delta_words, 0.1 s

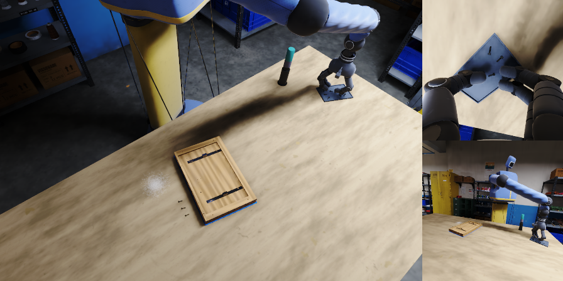R 584 935 1001, 0 100 0, -82 0 58, 23, tips 0 -24 158, 15 22 160, -15 22 160. Base. Camera 954, 0 80 60, 100 -1 0

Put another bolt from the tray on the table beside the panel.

R right 1 down 2 near 1 close 11t500506500i500495500m500495500
